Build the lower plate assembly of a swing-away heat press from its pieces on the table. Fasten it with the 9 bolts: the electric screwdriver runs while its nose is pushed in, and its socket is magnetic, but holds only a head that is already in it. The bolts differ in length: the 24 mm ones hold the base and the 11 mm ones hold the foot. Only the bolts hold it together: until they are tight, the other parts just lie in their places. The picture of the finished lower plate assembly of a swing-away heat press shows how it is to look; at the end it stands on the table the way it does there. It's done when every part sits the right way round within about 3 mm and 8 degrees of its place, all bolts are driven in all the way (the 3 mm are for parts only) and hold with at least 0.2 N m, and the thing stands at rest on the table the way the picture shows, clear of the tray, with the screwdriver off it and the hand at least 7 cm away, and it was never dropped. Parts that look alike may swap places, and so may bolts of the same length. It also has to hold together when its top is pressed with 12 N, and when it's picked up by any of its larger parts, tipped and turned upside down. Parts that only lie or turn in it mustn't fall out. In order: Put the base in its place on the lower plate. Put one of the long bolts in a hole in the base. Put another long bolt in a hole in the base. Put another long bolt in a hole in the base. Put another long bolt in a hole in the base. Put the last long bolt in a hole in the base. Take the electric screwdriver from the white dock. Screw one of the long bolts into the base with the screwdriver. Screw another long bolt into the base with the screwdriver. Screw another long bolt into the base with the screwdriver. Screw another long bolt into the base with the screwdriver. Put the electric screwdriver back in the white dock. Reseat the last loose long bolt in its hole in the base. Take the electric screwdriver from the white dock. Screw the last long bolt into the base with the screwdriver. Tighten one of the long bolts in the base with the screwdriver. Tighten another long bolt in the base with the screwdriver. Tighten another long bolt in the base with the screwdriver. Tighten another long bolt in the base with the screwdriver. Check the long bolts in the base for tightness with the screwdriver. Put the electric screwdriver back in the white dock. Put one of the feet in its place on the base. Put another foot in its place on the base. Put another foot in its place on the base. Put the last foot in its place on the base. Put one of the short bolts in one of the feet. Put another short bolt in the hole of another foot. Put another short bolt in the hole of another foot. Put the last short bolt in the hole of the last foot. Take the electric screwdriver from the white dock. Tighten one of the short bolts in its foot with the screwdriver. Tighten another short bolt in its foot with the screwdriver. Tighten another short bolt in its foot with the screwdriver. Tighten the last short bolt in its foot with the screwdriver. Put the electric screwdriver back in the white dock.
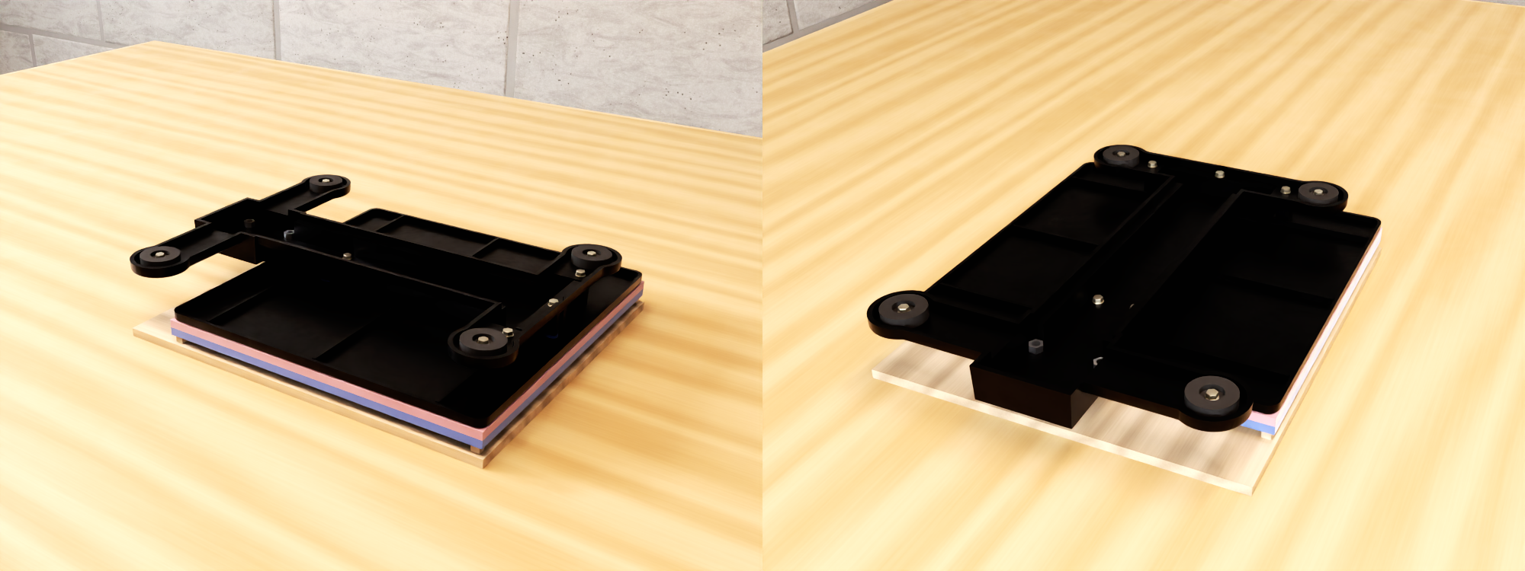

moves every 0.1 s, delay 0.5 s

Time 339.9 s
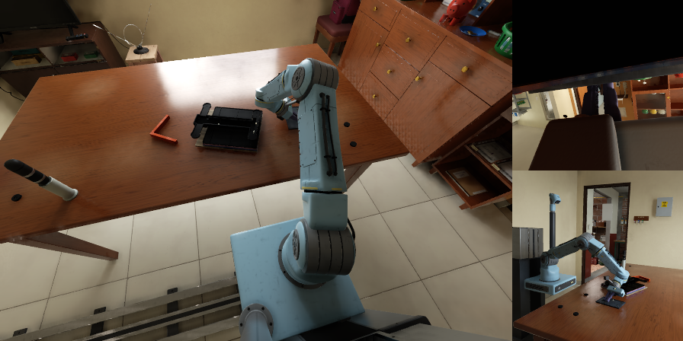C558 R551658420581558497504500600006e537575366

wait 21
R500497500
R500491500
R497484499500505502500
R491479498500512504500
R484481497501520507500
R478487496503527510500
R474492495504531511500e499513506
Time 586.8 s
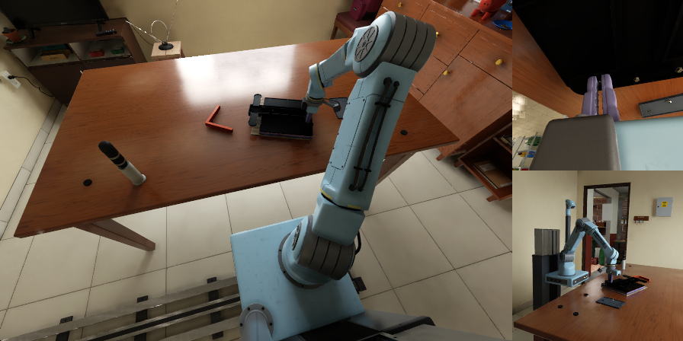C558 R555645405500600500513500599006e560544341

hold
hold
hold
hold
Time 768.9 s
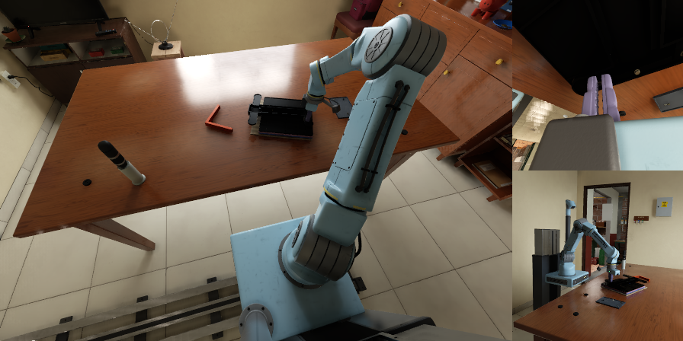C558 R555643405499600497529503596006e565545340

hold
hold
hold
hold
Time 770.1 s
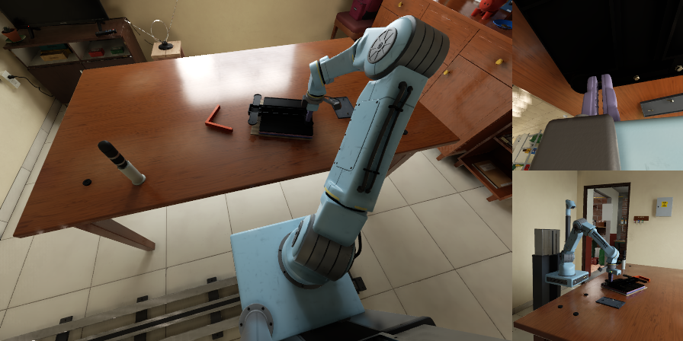C558 R555643405499600497515503599006e566545340

hold
hold
hold
hold
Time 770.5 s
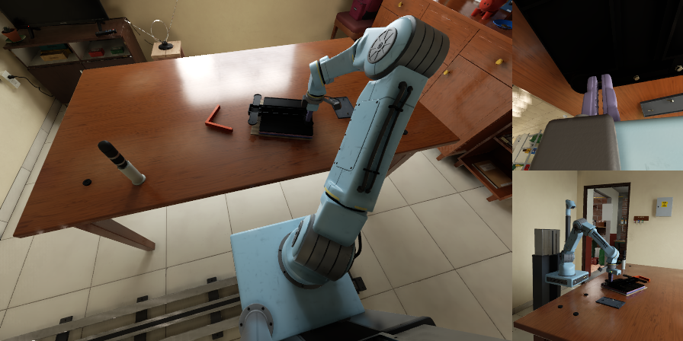C558 R555643405499600497515503599006e566545340

hold
hold
hold
hold
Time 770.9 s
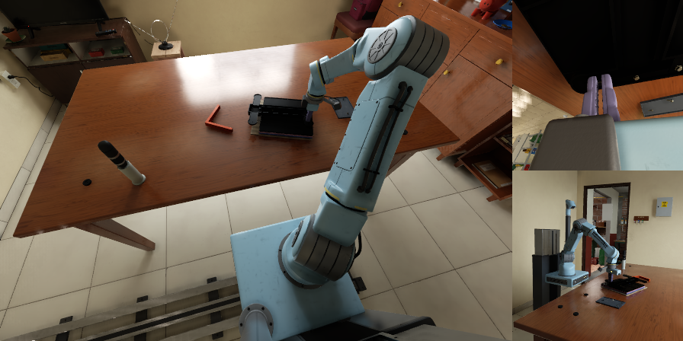C558 R555643405499600497515503599006e566545340

hold
hold
hold
hold
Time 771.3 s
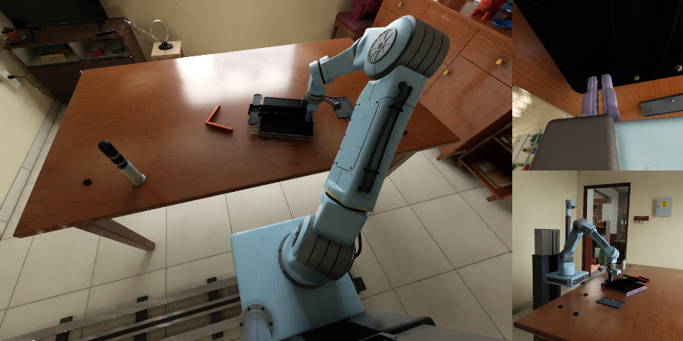C558 R555643405499600497515503599006e566545340

hold
hold
hold
hold
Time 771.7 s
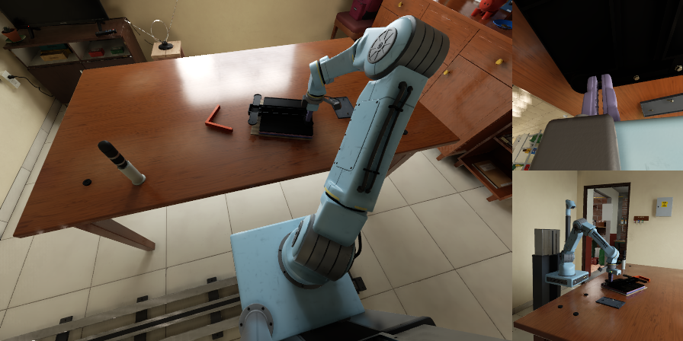C558 R555643405499600497515503599006e566545340

hold
hold
hold
hold
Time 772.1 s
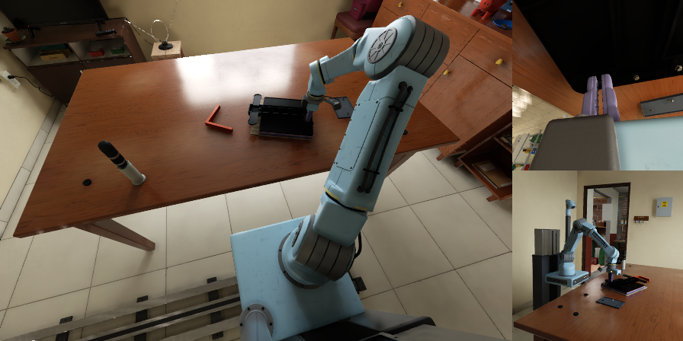C558 R555643405499600497515503599006e566545340

hold
hold
hold
hold
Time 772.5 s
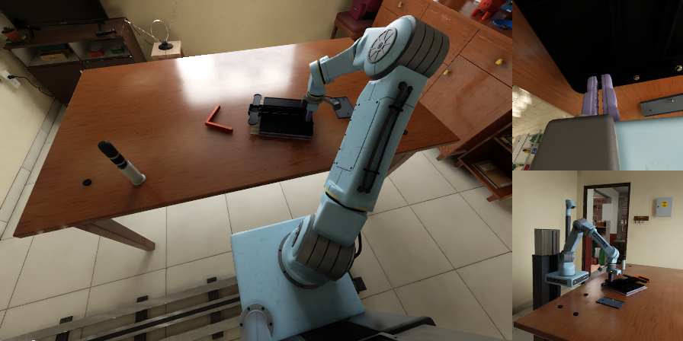C558 R555643405499600497515503599006e566545340

hold
hold
hold
hold
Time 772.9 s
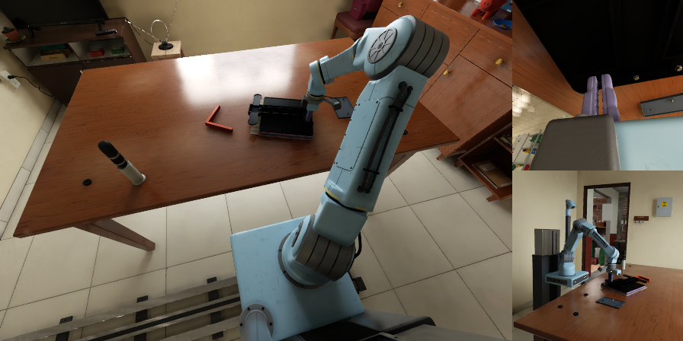C558 R555643405499600497515503599006e566545340

hold
hold
hold
hold
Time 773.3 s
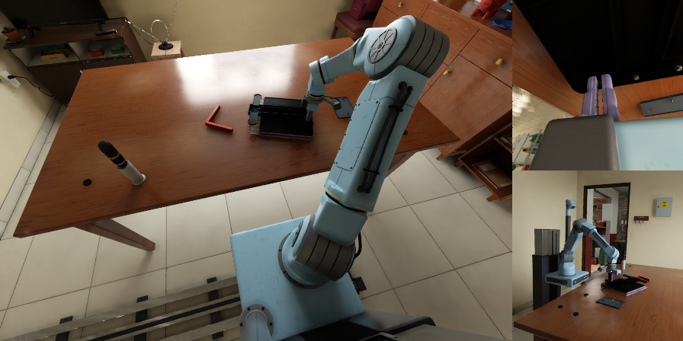C558 R555643405499600497515503599006e566545340

hold
hold
hold
hold
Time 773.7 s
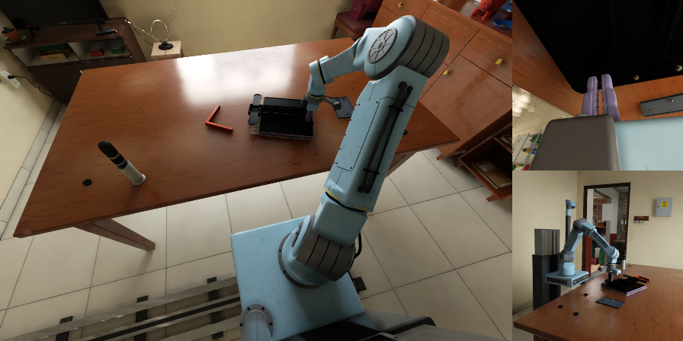C558 R555643405499600497515503599006e566545340

hold
hold
R500498499500499500500
R500498499500493500500
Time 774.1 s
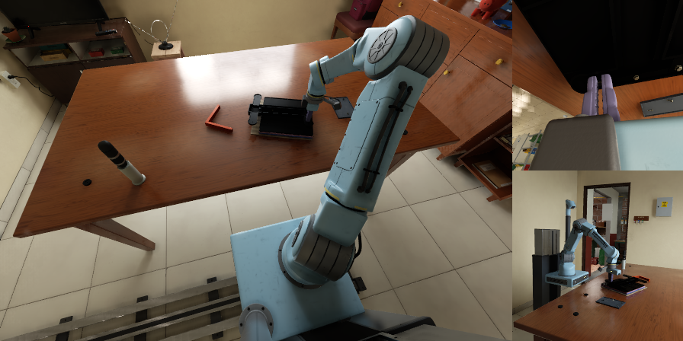C558 R555643405499600497515503599006e566545340

R500498499500486499500
R501498499500483499500
R501497499500482500500
R501497499500483500500
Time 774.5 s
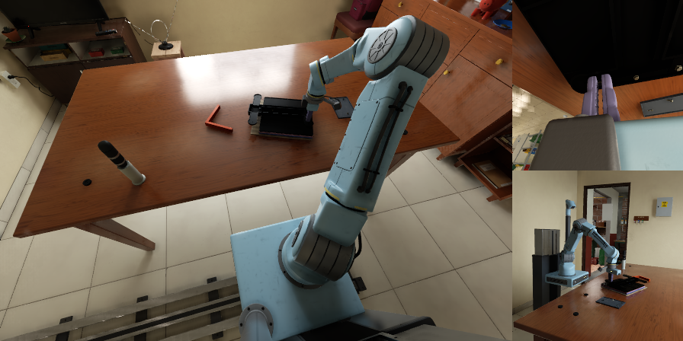C558 R555643405499600497514503599006e566545340

R501498500500485500500
R500498500500496500500
R500498500501509500500
R499497500501515500500
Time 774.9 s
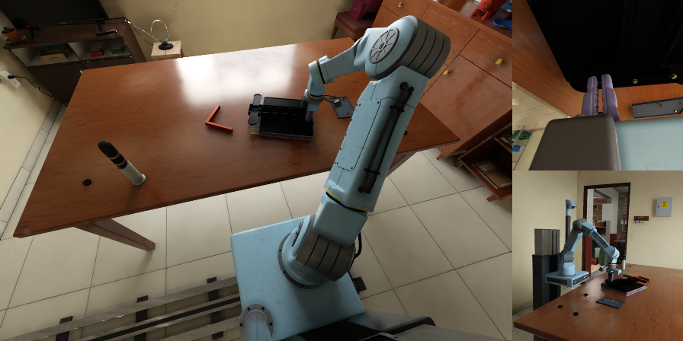C558 R555643404500600497494504600006e568546340

R500497500500517500500
R500498500500518500500
R500498500500517499500
R500497500500518499500
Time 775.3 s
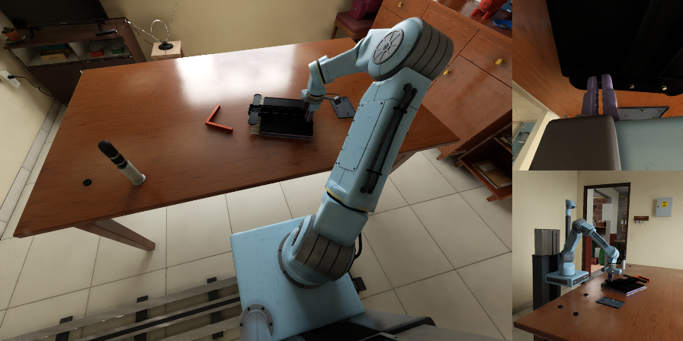C558 R555643404501600496482504598006e568546340

R500497500500519500500
R500498500500519500500
R500498500499518499500
R500497500499516499500
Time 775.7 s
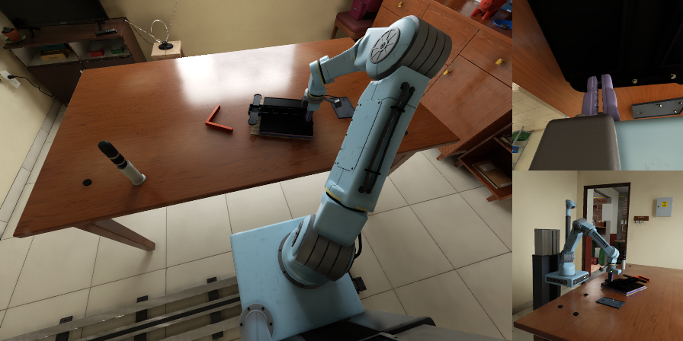C558 R555643405499600497507503600006e566545340

R500497500500514500500
R500498500500504500500
R500498499500492500500
R500498499500485500500
